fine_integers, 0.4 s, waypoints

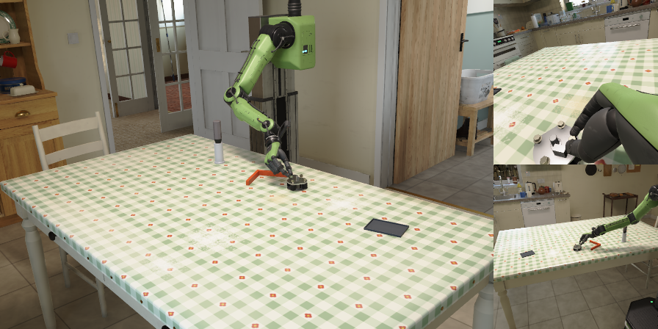R 502 -534 52, 68 14 -72, 20 -98 0, 0, tips 15 36 124, 16 57 125, 7 44 67, -10 41 60. Base. Camera 1740 -1804 686, -72 62 -32, 66 75 -5
50241,-53446,5248,-28314,-2836,-11491,0,1482,3624,12394,1603,5735,12502,670,4373,6697,-1006,4135,5952,0,0,0

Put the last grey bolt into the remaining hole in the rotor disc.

50210,-53468,4463,-28319,-2833,-11497,12,1531,4010,12294,1683,5321,12394,666,4377,6692,-1004,4137,5943,-8,0,9
